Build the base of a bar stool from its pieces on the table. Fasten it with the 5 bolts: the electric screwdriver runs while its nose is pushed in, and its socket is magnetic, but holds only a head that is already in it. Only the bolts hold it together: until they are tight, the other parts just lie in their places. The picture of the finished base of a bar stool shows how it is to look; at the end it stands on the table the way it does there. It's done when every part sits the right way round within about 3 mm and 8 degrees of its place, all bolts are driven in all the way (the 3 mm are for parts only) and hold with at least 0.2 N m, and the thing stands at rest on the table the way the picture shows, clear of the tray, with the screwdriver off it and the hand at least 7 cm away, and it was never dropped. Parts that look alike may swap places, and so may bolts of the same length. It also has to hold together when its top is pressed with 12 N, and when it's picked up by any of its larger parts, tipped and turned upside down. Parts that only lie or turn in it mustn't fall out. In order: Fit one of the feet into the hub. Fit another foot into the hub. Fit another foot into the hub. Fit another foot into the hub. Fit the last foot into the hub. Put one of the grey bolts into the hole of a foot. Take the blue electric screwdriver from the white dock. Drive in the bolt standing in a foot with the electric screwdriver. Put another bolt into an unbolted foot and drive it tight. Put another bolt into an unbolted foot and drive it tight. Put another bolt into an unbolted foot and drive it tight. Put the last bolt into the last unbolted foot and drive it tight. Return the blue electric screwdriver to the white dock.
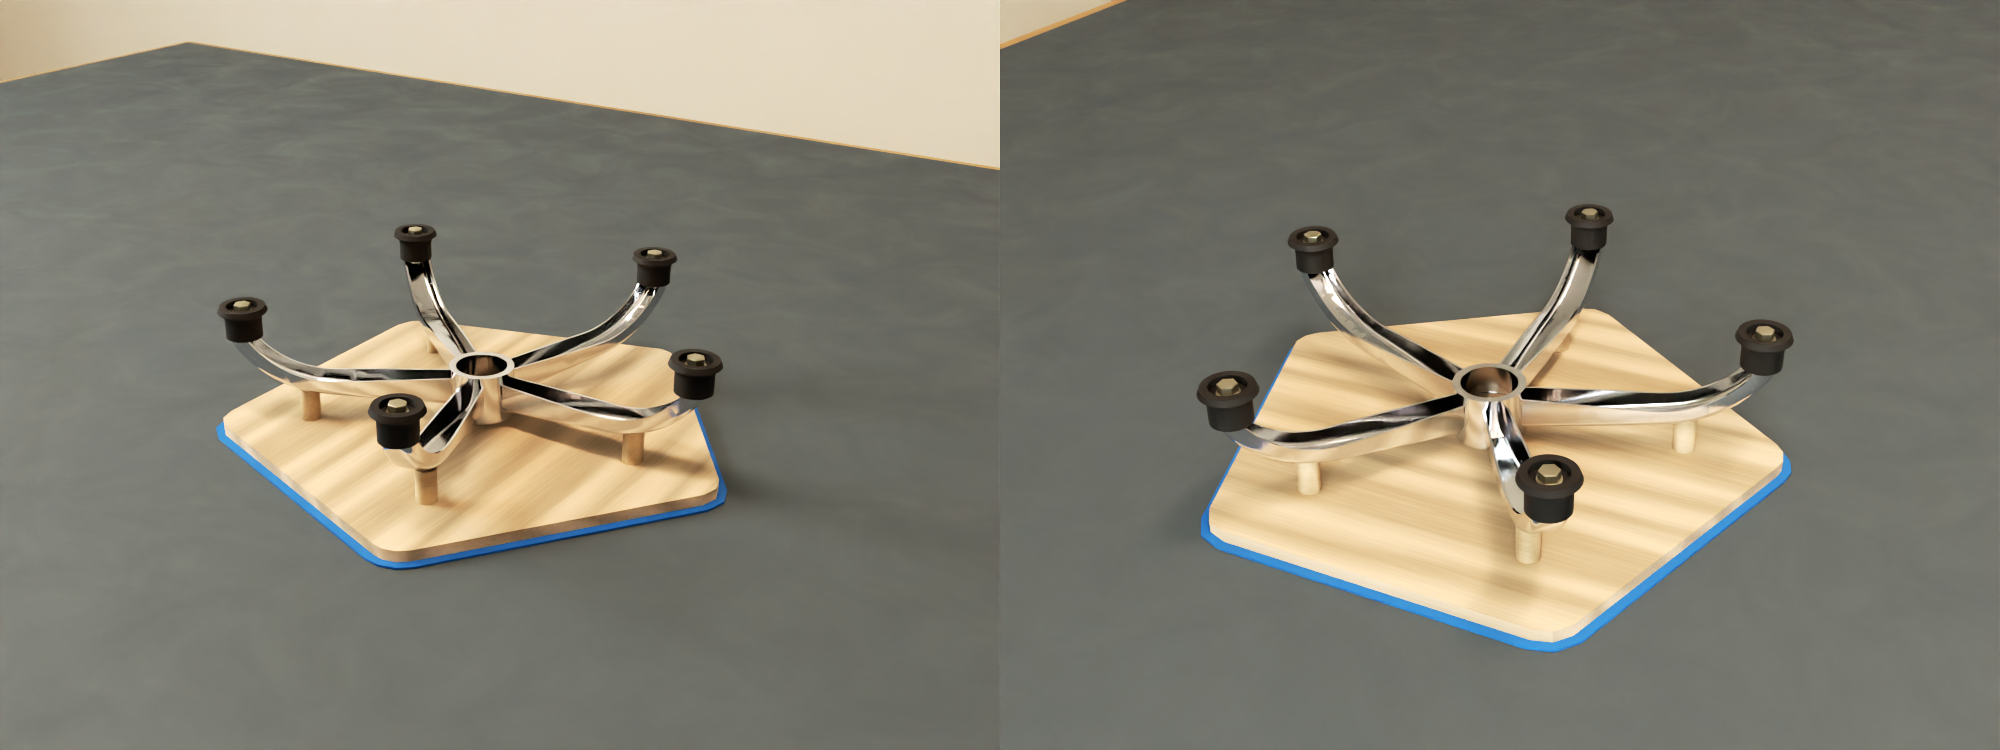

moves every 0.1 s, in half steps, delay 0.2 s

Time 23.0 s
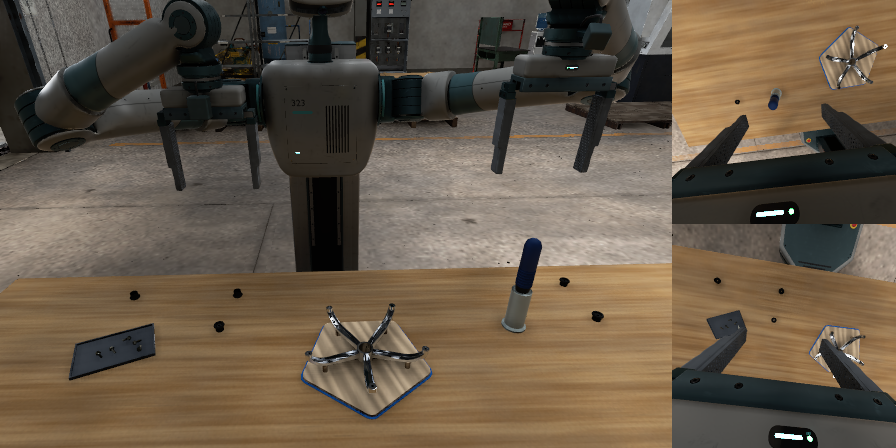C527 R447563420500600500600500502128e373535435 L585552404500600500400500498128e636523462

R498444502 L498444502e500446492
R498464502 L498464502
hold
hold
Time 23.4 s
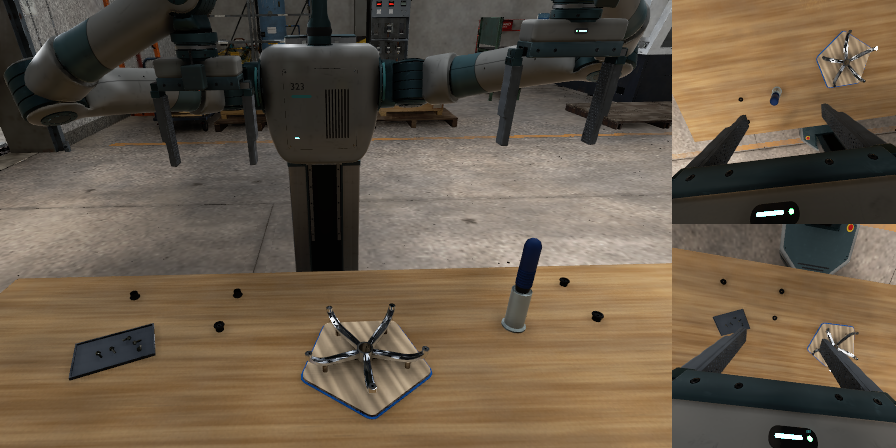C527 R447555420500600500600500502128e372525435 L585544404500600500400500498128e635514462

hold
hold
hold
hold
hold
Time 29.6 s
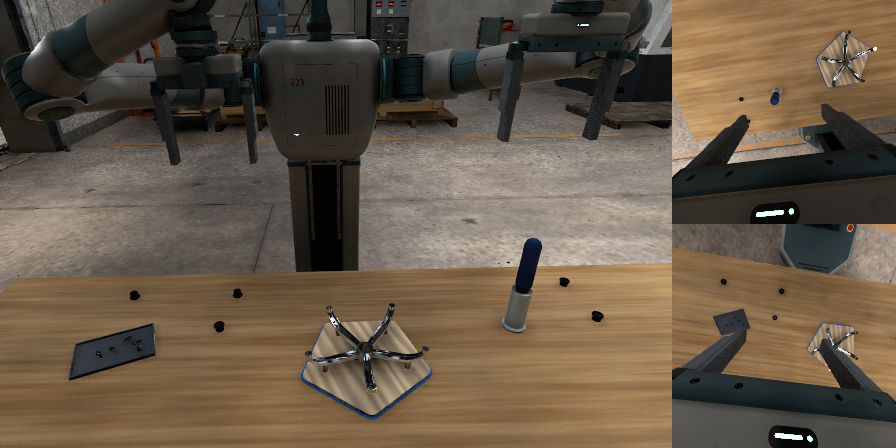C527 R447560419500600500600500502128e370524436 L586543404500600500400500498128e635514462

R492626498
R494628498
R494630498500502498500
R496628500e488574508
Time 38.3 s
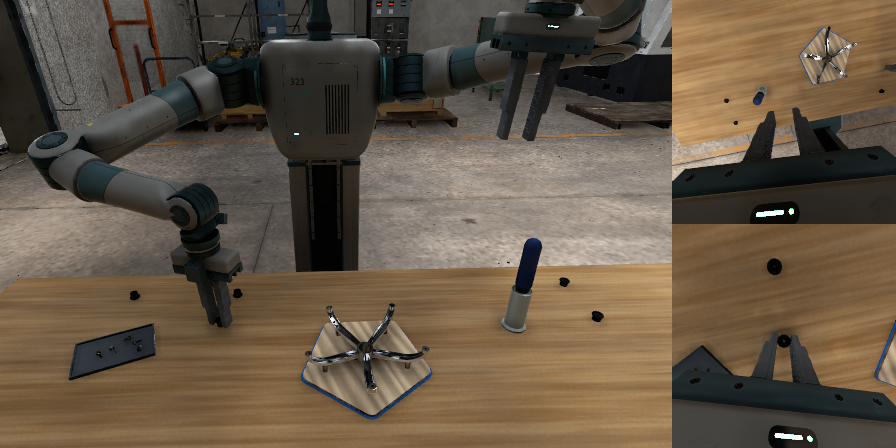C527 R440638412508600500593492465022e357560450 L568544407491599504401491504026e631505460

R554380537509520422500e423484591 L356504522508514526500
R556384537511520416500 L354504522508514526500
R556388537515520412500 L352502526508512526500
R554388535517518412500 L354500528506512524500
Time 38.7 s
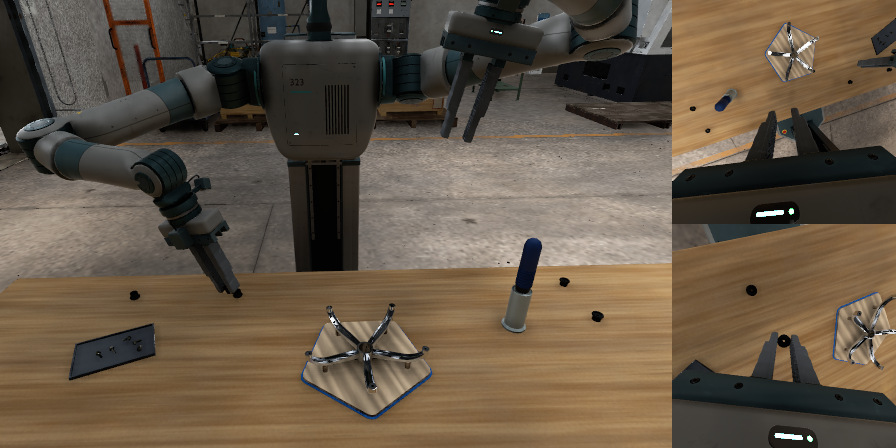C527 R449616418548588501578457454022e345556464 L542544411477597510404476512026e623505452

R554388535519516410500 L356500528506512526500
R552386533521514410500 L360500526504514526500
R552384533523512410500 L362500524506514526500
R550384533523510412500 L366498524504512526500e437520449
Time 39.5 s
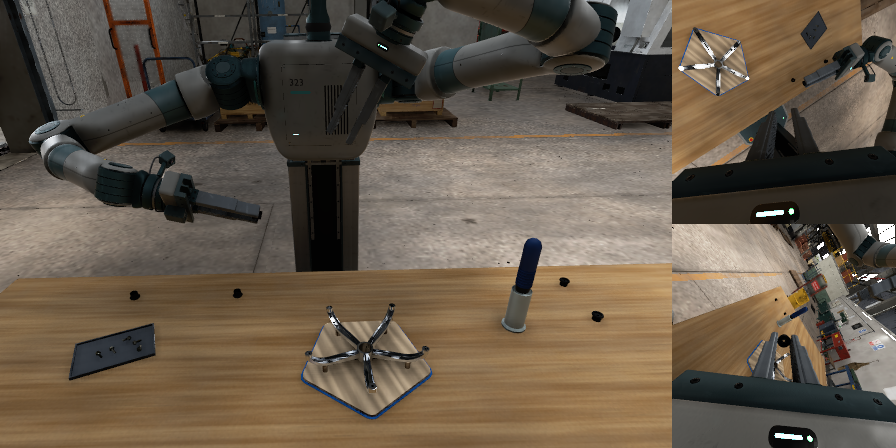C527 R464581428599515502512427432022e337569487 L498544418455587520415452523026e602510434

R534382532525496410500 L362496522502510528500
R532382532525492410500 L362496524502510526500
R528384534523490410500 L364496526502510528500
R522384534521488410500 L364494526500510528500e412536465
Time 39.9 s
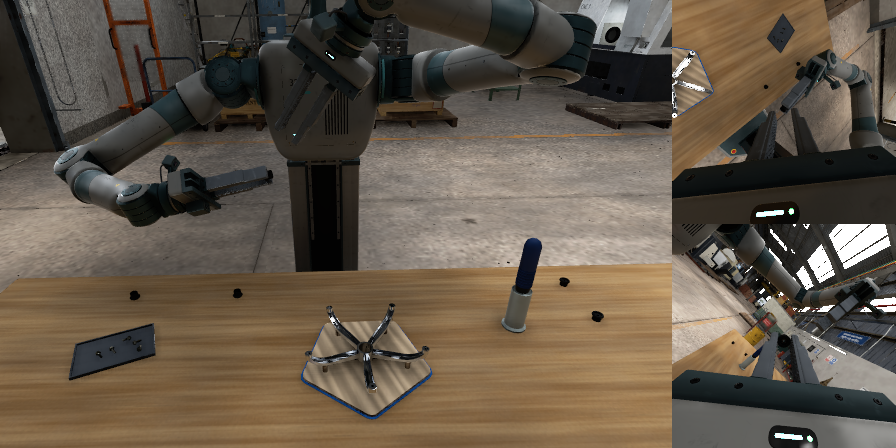C527 R470562434594466502480440422022e346591490 L474544421444579525425439527026e589514427

R516390534519486414500 L372494528500508528500
R514400534517484418500e674646508 L382498535500508524500
R512414532513484428500 L403504541500506522500
R512428526511486438500e678608510 L425510549500506518500
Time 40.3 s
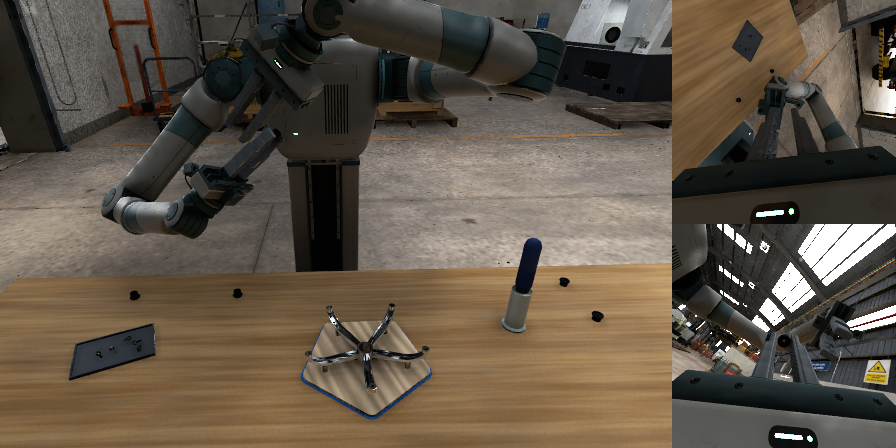C527 R473543439567426501463465414022e371618493 L452544425435570529436429530026e575519422

R510444518507488452500 L453514553500504516500e480526494
R508458514504492464500e630558518 L475518560500504512500
R506474512502494478500 L489520556500502508500
L495518546500502506500
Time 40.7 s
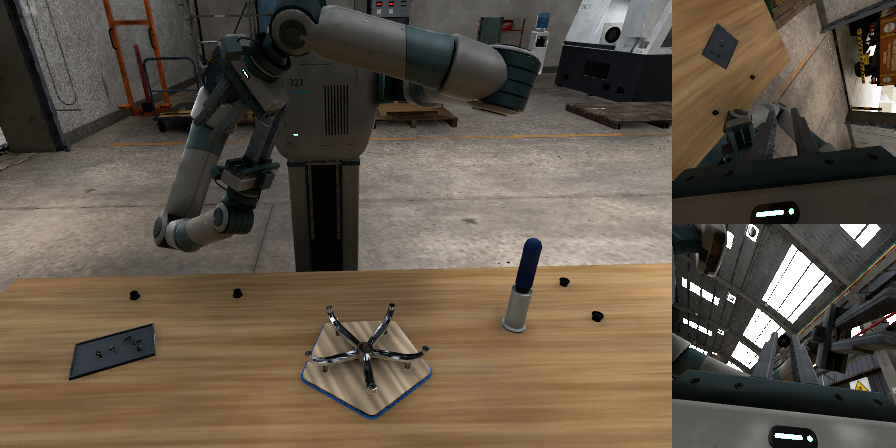C527 R475531443536407501461484409022e397633495 L439546434429563532446423532026e569523420

L498512532
hold
hold
R502498502
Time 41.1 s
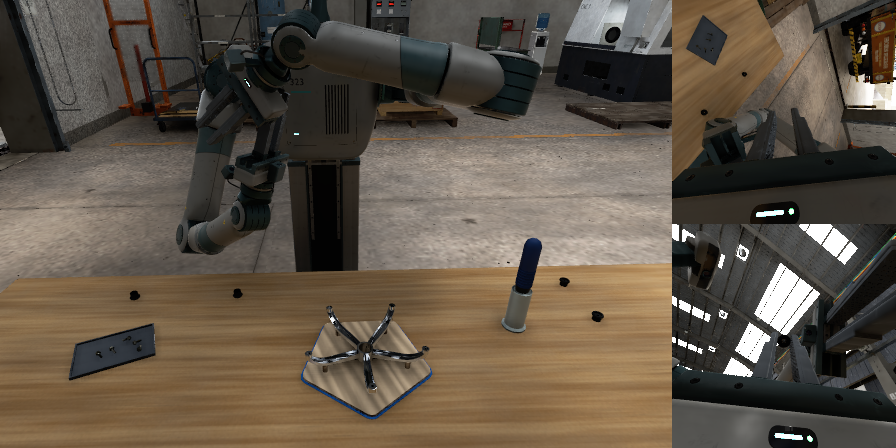C527 R475530444531405500461487409022e402635496 L438549440428561532448421533026e570525420

hold
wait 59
L500498500
R504508504500500514500 L502490484
R506520504500500530500 L506480464
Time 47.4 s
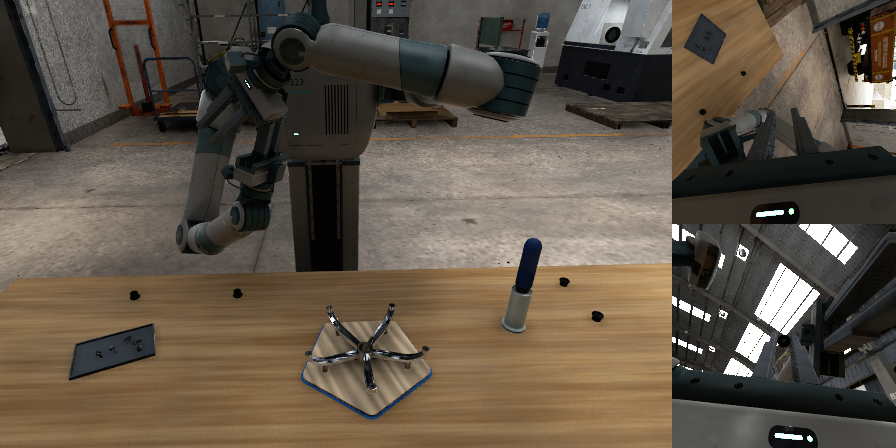C527 R475530443531405500461487409022e402635496 L438549440428561532448421533026e570525420

R506538504499500552500e368446500 L521468436498500496500
R504552504499500570500 L539462418496500492514
R504562504499500580500 L569468425494500488500
R504566506499500586500 L597484447492500484500
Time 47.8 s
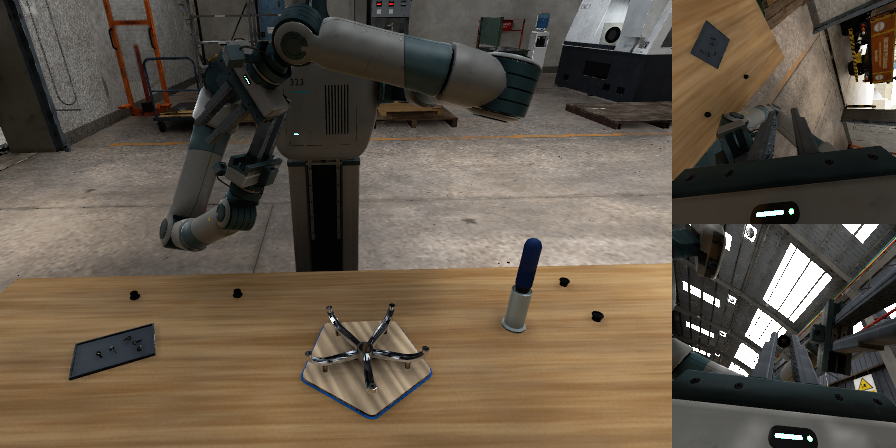C527 R476536444557418501467476409022e384628496 L442544429429563532446423534040e570524420

R506570508499500588500 L620500471490498482500e580476523
R506574508497500590500 L636512488490500480500
R504578504497500590500e360292468 L638518494490500480500
R500580498497500588500e398304469 L636520498492500480500
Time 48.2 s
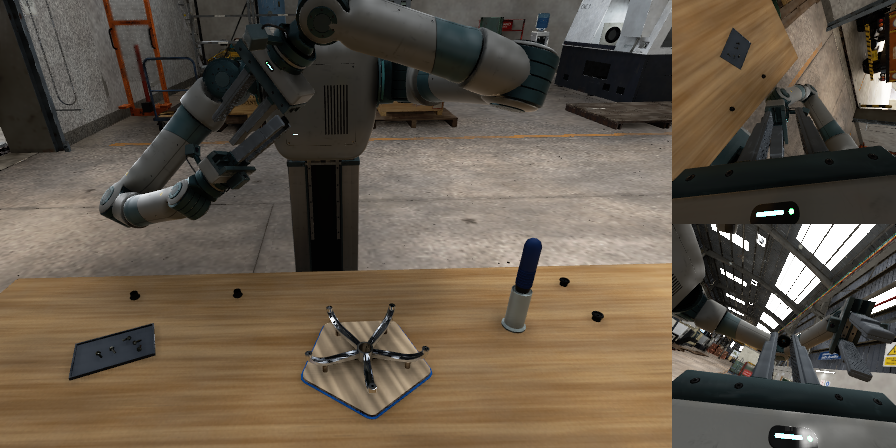C527 R477548445589455501483462409022e352600492 L461544424436572528438431537040e582521424

R502582490499500584500e434332461 L626522500492500480500
R508582482499500578500e465364448 L618520501492500482500
R514580474499500574500e489394434 L610516501492502484500
R520582466499500572500e513422416 L608514499494502484500
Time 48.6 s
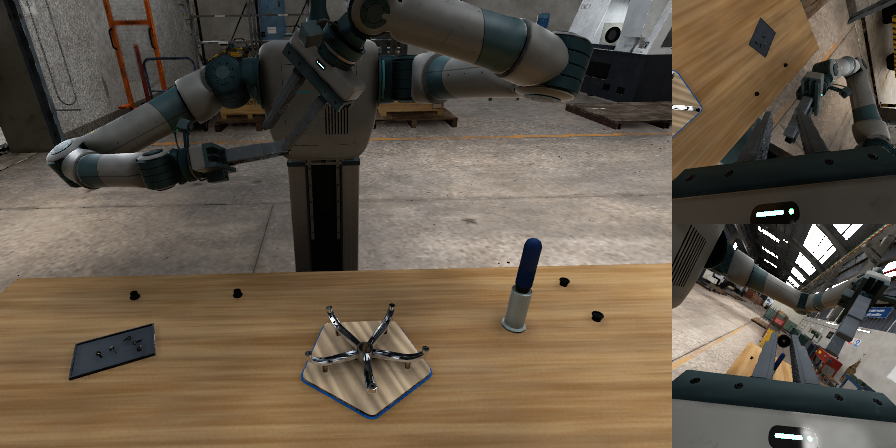C527 R478561443600500502502458409022e338572486 L482548423444579524432439540040e597519429

R527588456499502572500e533450400 L608512499494500484500
R533598448499502576500 L616514501494500482500
R539610438499502582500e584468355 L628514502492500480500e571494549
R539616430497502588500 L636516502492500480500
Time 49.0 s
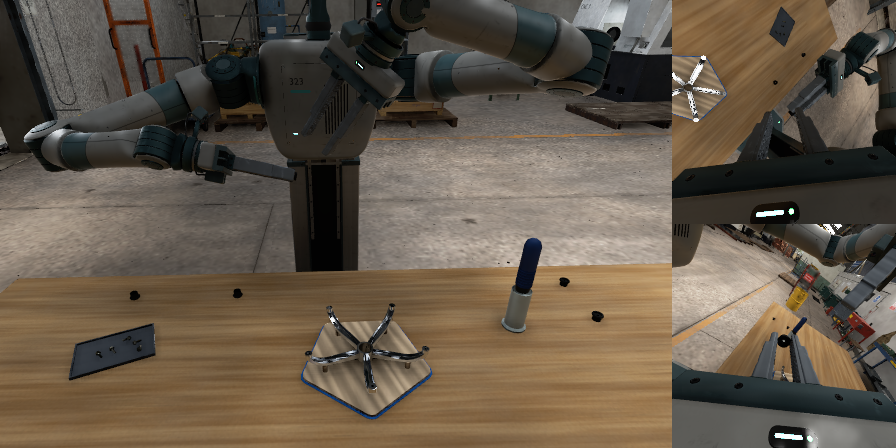C527 R481574437594534503517461410022e342561471 L497550423450584522427446542040e608518436

R539620426497502590500 L640518500492500480500
R537616426497504592500 L640518500492500480500e571500559
R535614428497502592500 L638518502490502478500
R531606432495502590500e690444360 L636518504490502478500
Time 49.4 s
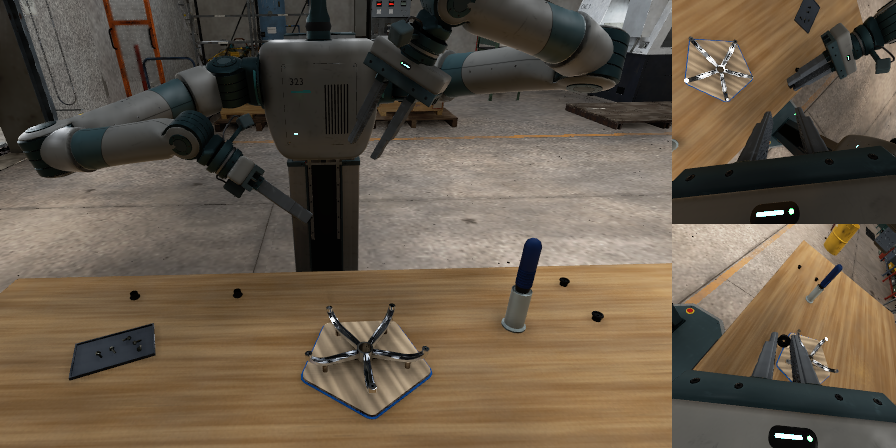C527 R488594426567574503534473410022e362556445 L520553423459590517422456544040e621518445

R527600440495500582500 L636520506490500478500
R523590450495500570500 L634526512492500478500
R520580462497500556500 L628536520492500478500e559514569
R516572474497500542500 L620546531492500478500
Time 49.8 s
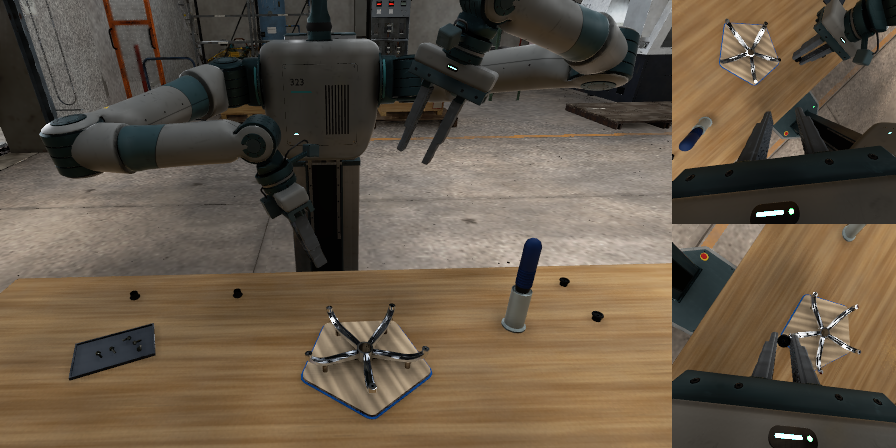C527 R494613414521598500543491410022e391548425 L545557423472595512417469546040e632519456

R514570484500500530500 L609556543490500478500
R512562490500500522500 L603564553490500478500
R510550496500500514500 L601570561490500478500
R506532498500500510500 L599570561492500478500e553530587
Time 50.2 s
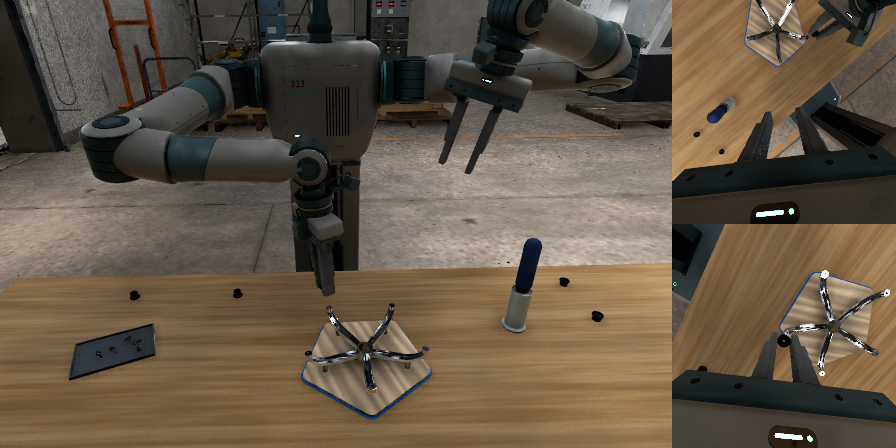C527 R496623410505600500544498410022e408549420 L562566429482598507414480547040e642522469

R502518500 L593566559492500480500
L579558555494500482500
R498502502 L567550549494500484500
L552538537496500486500
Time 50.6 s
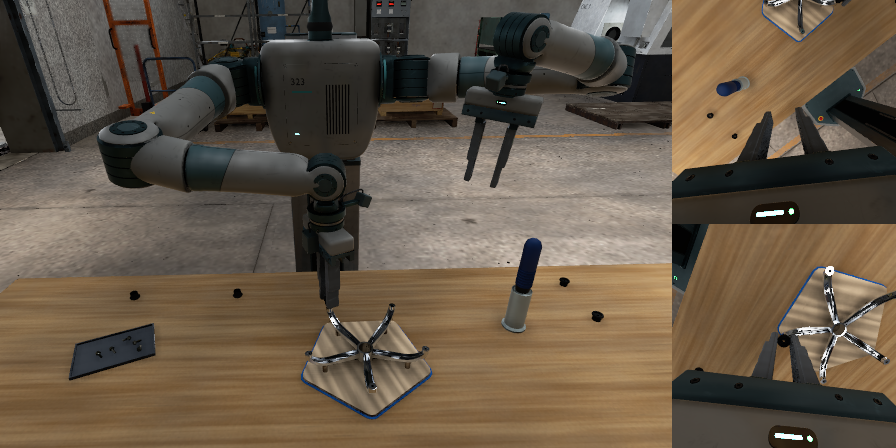C527 R497628410500600500544500410022e413551419 L578577439493600503413492548040e651527484

L538526526496500490500
L522516516
L512506510
hold
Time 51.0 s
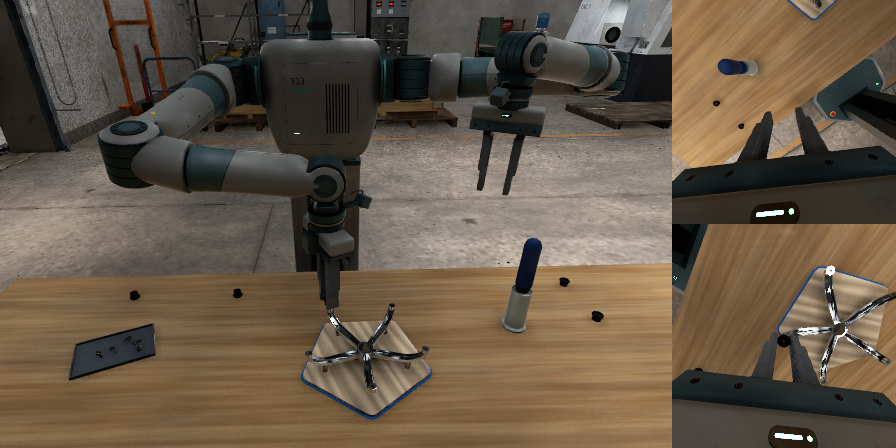C527 R497628410500600500544500410022e413551419 L586583444499600500412499548040e654530492

hold
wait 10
R500500502
R500502502
R500504500
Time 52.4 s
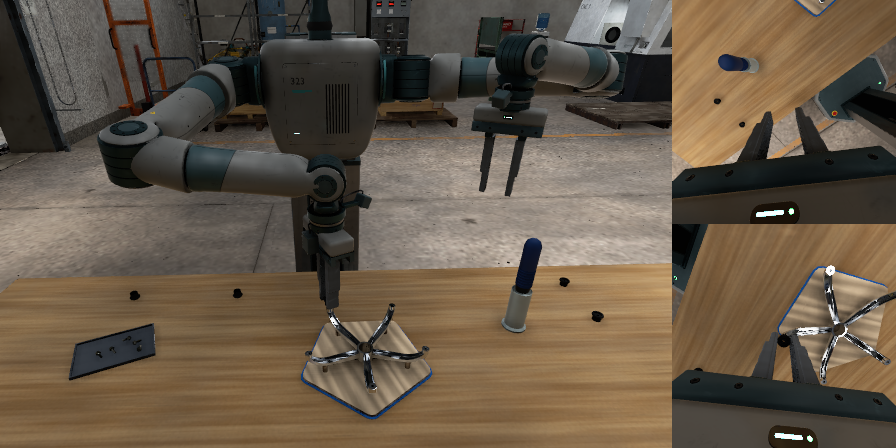C527 R497628410500600500544500410022e413551419 L586583444499600500412499548040e654530493

R498506500
R496506500
R496506500
R496506500
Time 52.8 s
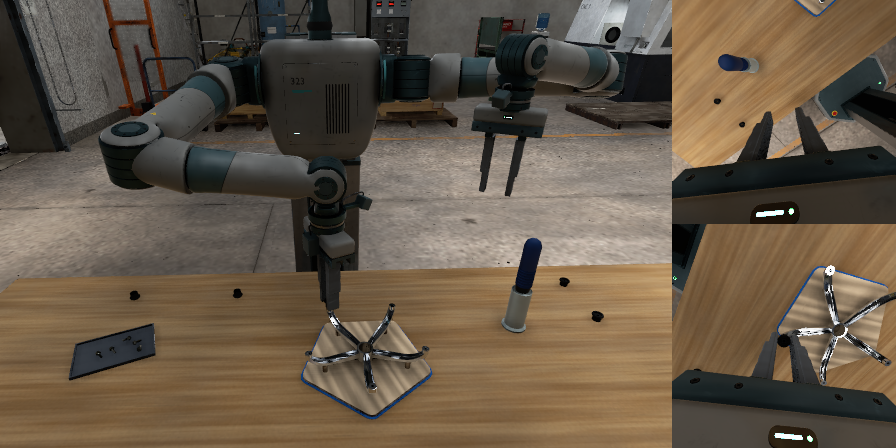C527 R497629410500600500544500410022e413551419 L586583444499600500412499548040e654530493

R498506500
hold
hold
hold
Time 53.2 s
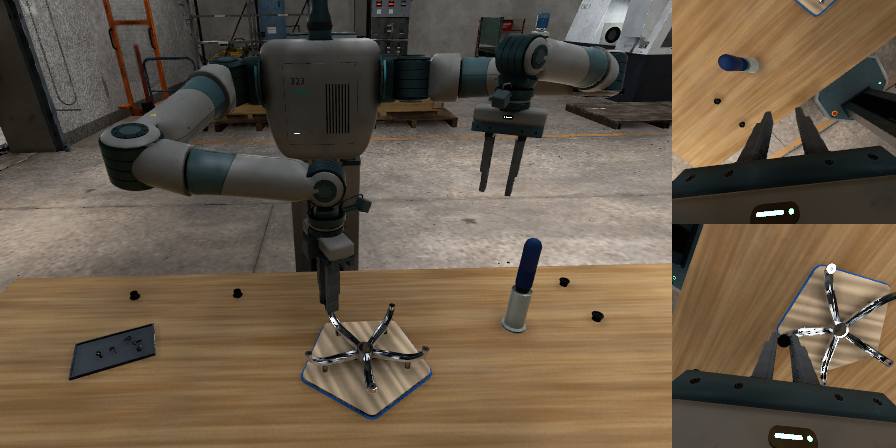C527 R497630409500600500544500410022e413552419 L586583444499600500412499548040e654530493

hold
hold
hold
R498502500
R498504500
R498506500
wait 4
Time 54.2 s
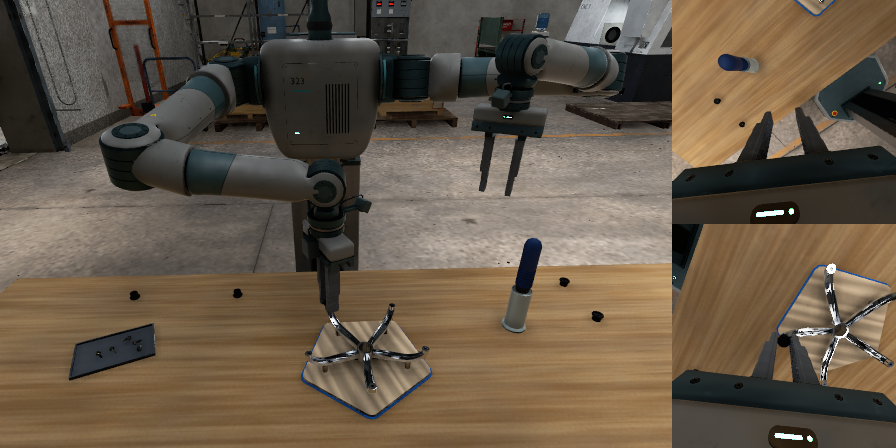C527 R497631409500600500544500410022e413552419 L586583444499600500412499548040e654530493

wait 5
R498500500
R498502500498500500514
R498502500498500500508
hold
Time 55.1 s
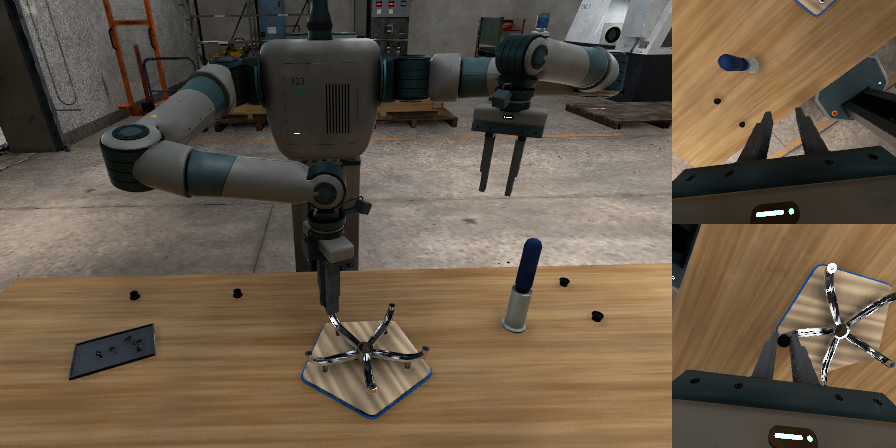C527 R497631409500600500544500410022e413553419 L586583444499600500412499548040e654530493

hold
R500496504
R500488504
R500480504
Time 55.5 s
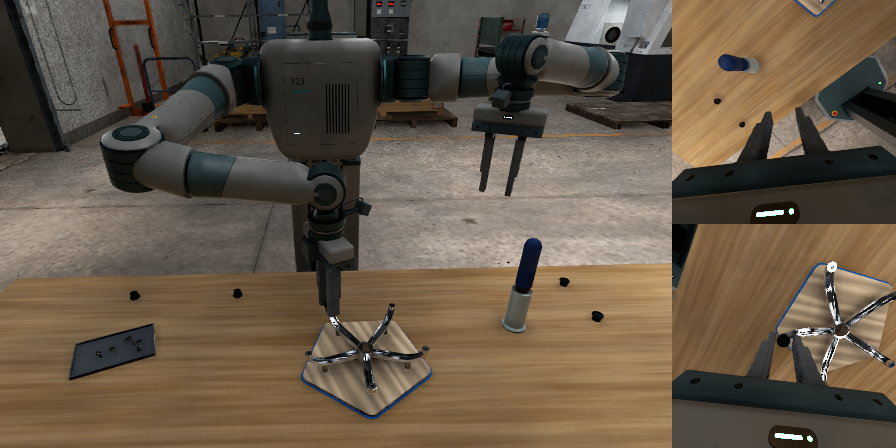C527 R497631409500600500544500410030e413553419 L586583444499600500412499548040e654530493

R498476504
R498478504
R496484502
R498490500500500500479
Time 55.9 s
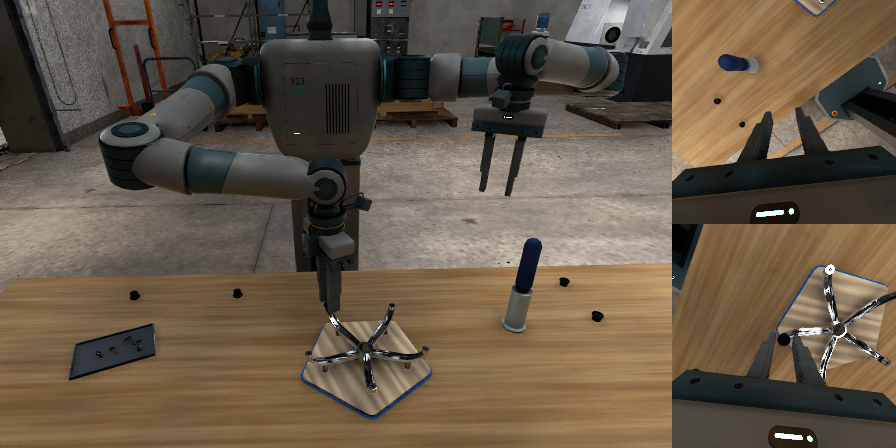C527 R497628409500600500544500410030e413551419 L586583444499600500412499548040e654530493

R498496500
R498502500
R498508502
R498512502
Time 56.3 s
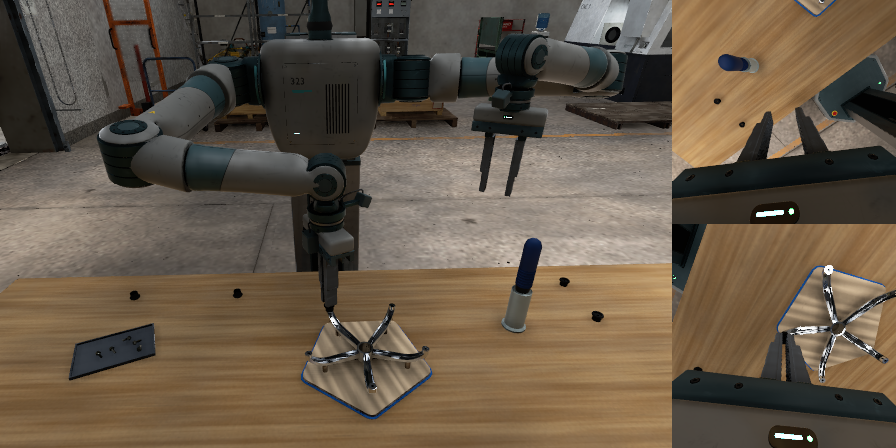C527 R497627409500600500544500410007e413550419 L586583444499600500412499548040e654530493

R498512502
R498510502
R498510502
R498512502
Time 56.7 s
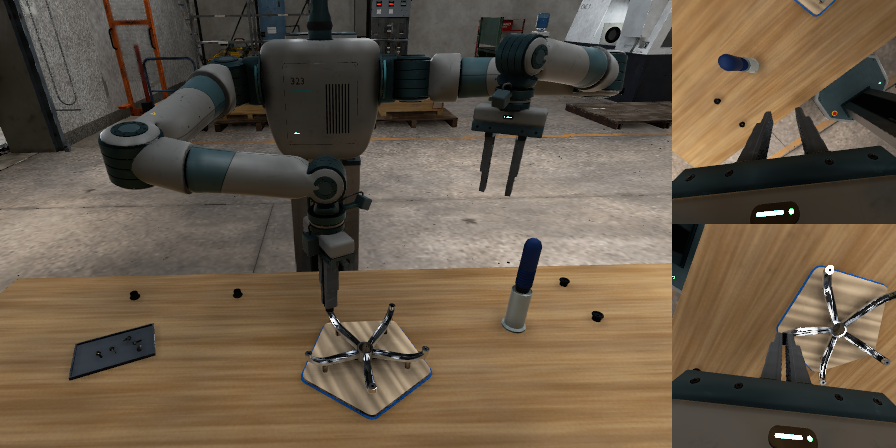C527 R497629409500600500544500410007e413551419 L586583444499600500412499548040e654530493

hold
hold
hold
hold
hold
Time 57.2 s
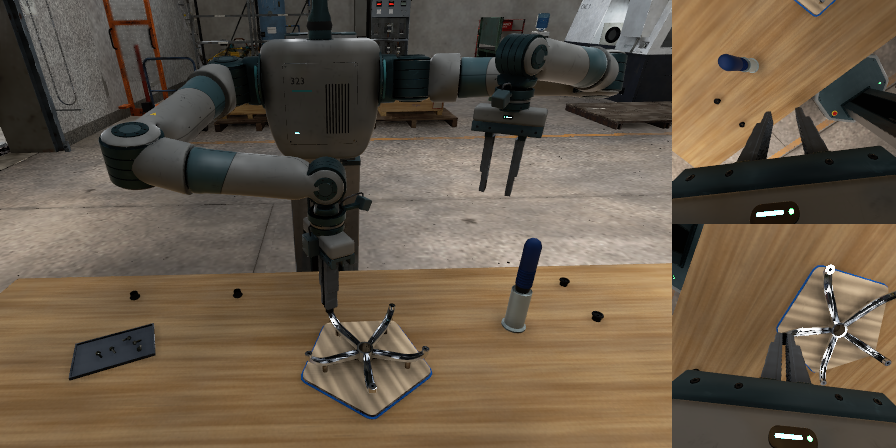C527 R497629409500600500544500410007e413552419 L586583444499600500412499548040e654530493

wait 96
R492502504
R476490514500502500500
R454478525500504500500
R427464541500510500500 L496498502
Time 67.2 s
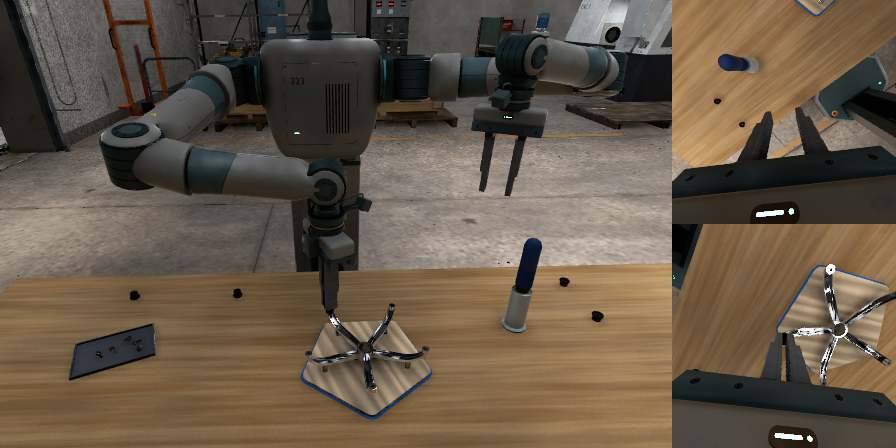C527 R497629410500600500544500410007e412552419 L586583444499600500412499548040e654530493

R407458553500514500533
R389466561500522500500
R379478565500528500500e381486543
R375492568502532500500
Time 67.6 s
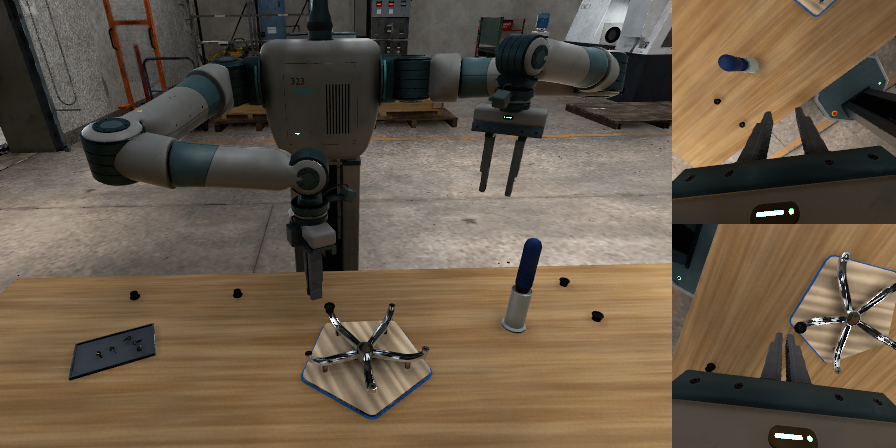C527 R483624417500600499537499407036e398549423 L586583444499600500412499548040e654530493

R375498568502534500500
R381504569502534500500
R389510563502532500500
R405518555502528500500
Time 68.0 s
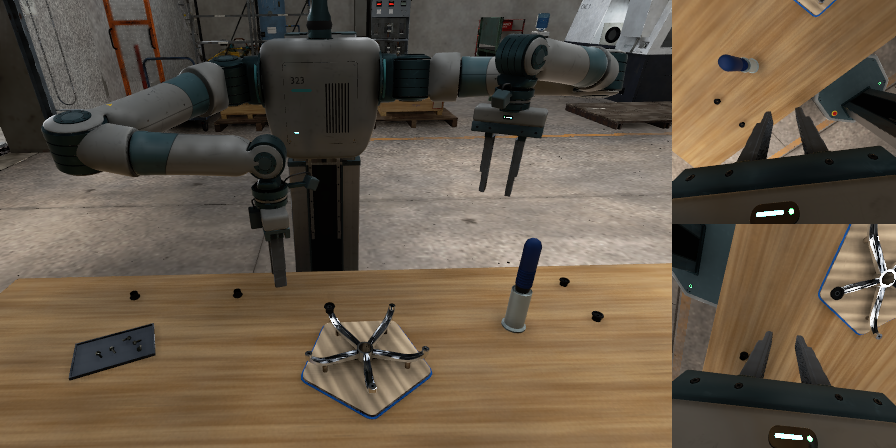C527 R465623426501600499522499402040e378548432 L586583444499600500412499548040e654530493

R419528547502522502500e427512555
R436540537500516502500
R448550529500510502500
R460558524500506500500
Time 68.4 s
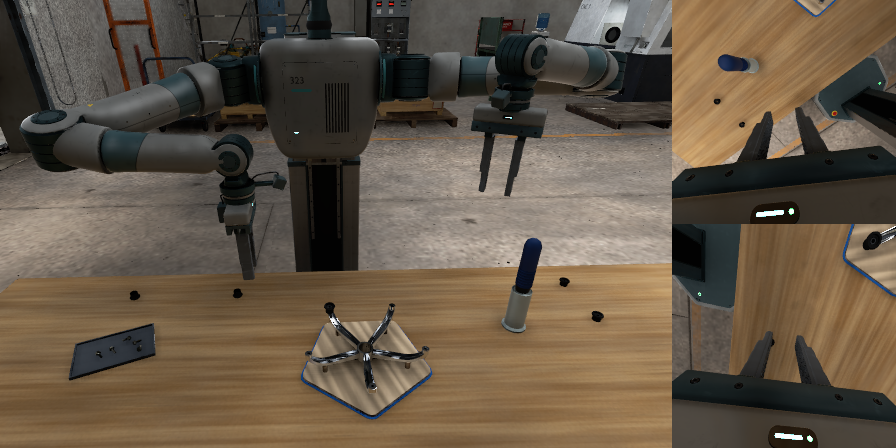C527 R450626435501600500506499400040e364550442 L586583444499600500412499548040e654530493

R468558520
R476548516500502500500
R484534512500502500500
R490518508
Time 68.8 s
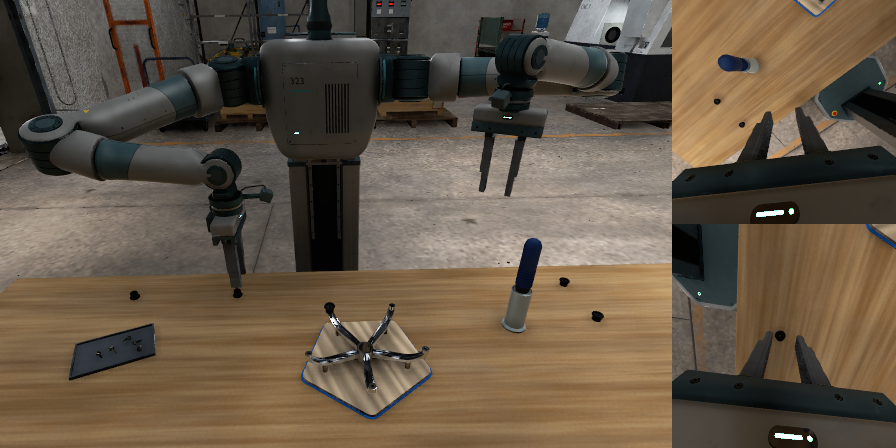C527 R443635438501600500503500400040e359556448 L586583444499600500412499548040e654530493

hold
hold
hold
hold
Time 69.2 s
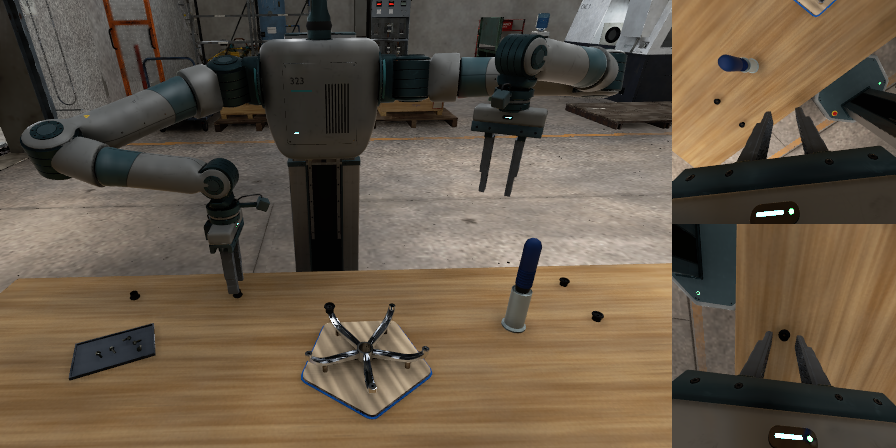C527 R442639439500600500502500400040e358557449 L586583444499600500412499548040e654530493

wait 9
R500502502500500500487
R498510502
R498518502
R498522500
R500520500
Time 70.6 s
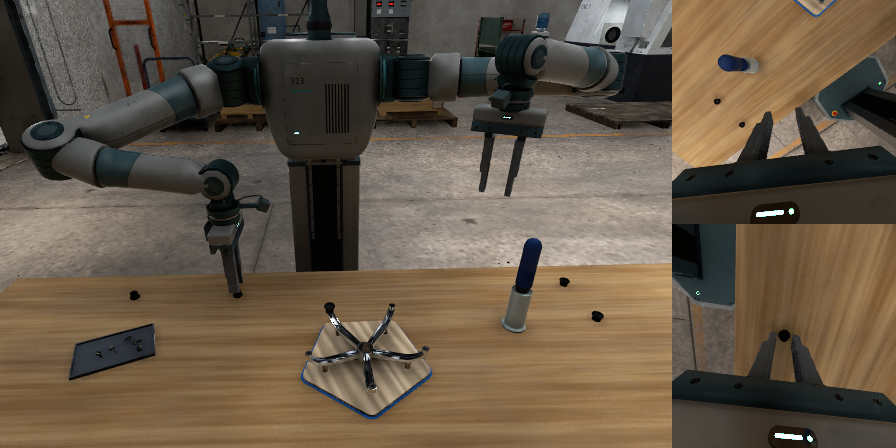C527 R442640439500600500502500400027e358558449 L586583444499600500412499548040e654530493

R500514500
hold
hold
hold
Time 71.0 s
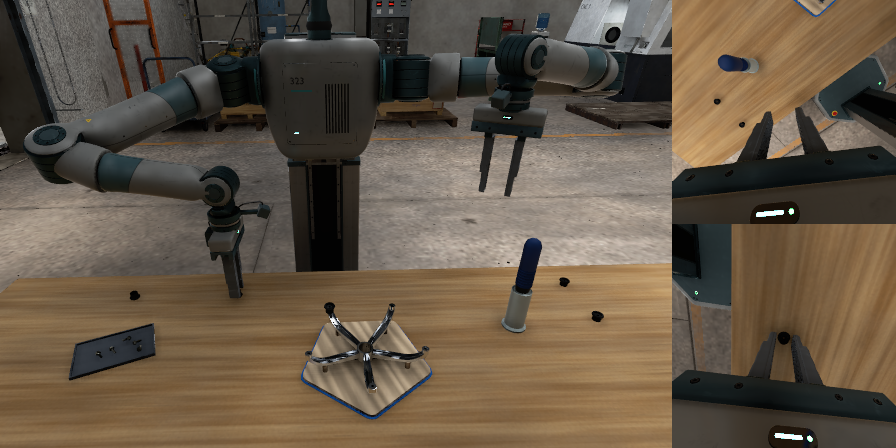C527 R442643439500600500502500400027e358559449 L586583444499600500412499548040e654530493

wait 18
R498498502500500500480
hold
hold
hold
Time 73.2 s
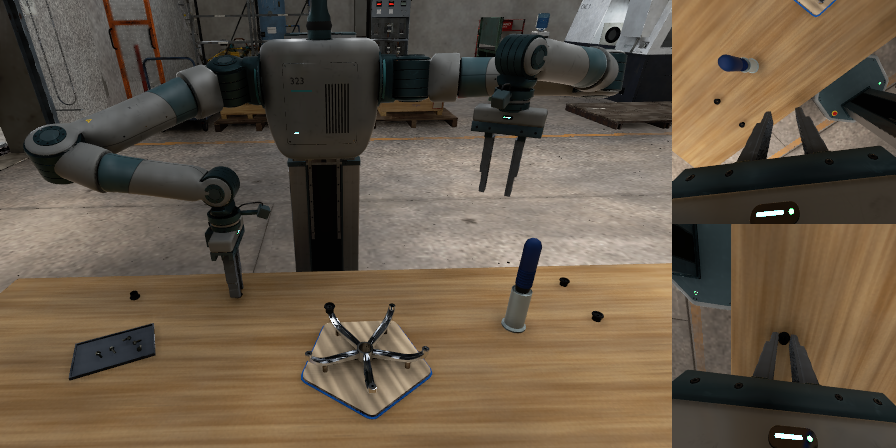C527 R442643439500600500502500400016e358559449 L586583444499600500412499548040e654530493

R500496502 L494498502500500500494
R504482500500498498500 L474498498500494504500
R510464498500496494500e496476496 L446498491500486508500
R514440494498492490500 L412502485502474518500
R518424492498488484500 L390506481502462526500e477498440
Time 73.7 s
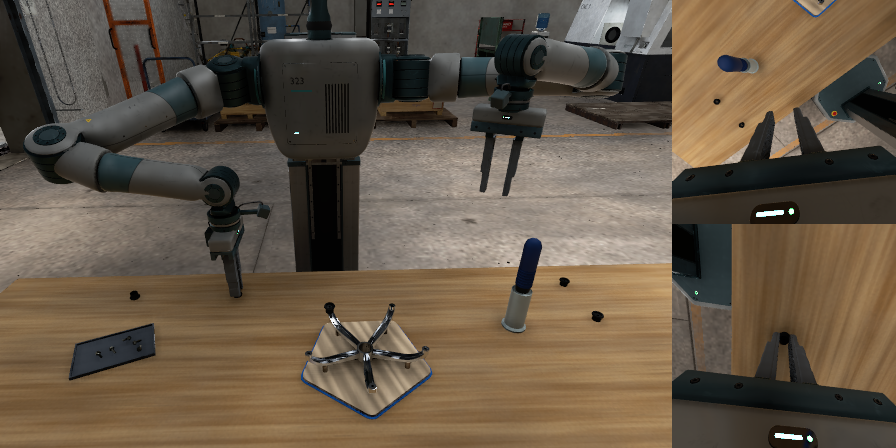C527 R442642439501600500502500400016e358558449 L584583443498600500412498547034e653530491

R522418488498480476500 L384514481506454532500
R526424486498474470500 L386518481508448536500
R528442486496468464500 L394524485512444540500
R526458486494466460500 L400524485514444540500e496524490
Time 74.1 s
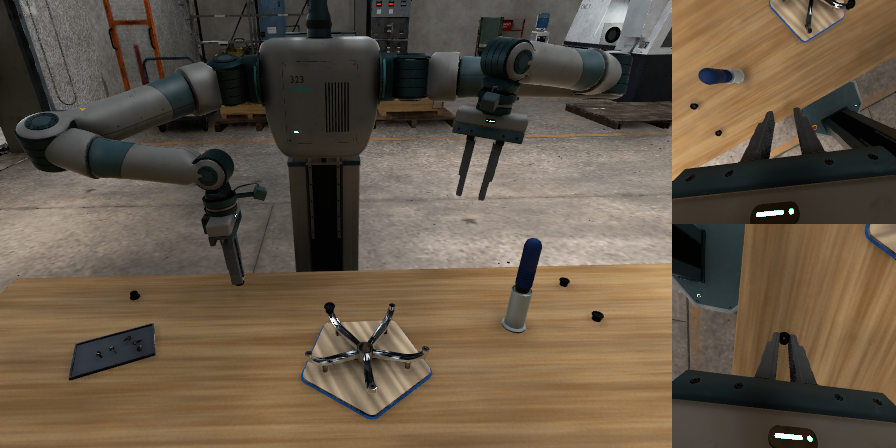C527 R445630437510599500510499401016e354550452 L567585440485599501405485527034e650530482

R524470486491466458500e449504559 L408524487517444542500
R524476486489466456500 L410526487520446540500e498526496
R522482486487466456500 L412528487524446540500
R524478484485468456500 L412524483526448540500
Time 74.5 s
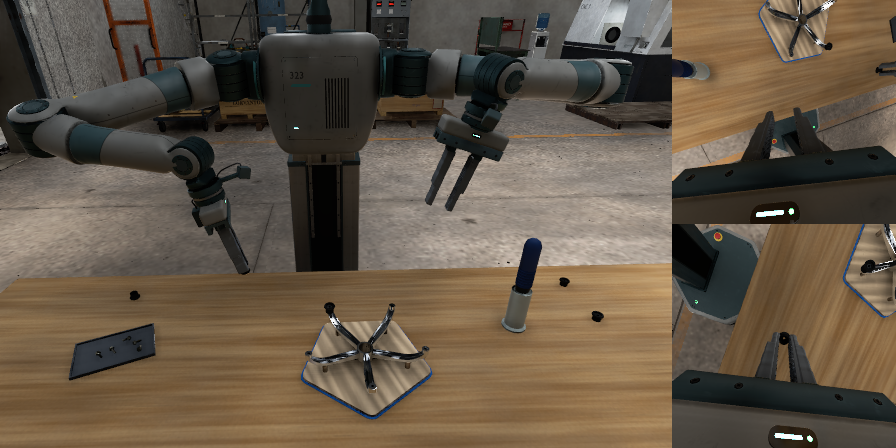C527 R450623435532595500528491404016e346549461 L551589437463593501407463495034e649535480

R522480484483468458500 L414526483528450540500
R522478484481470458500 L414526483531452542500e492538486
R522478486479472458500 L414526483533454542500
R524478488477472456500 L412524483538454540500
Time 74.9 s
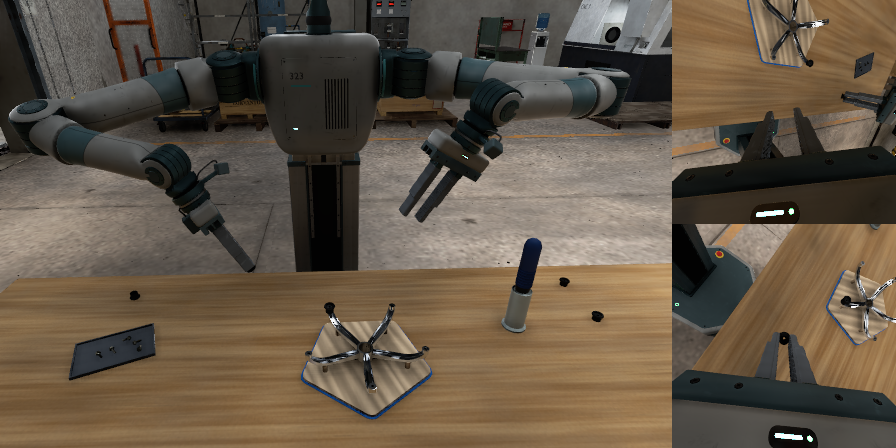C527 R453620432554584501541475413016e341550469 L537594434443582500423448463034e648541478

R522476486475474456500 L414520481540456540500
R522478486473476458500 L414518483542460541500
R520478486473478458500 L414518485544462541500
R520476486471478458500 L414518485546464541500e472560470
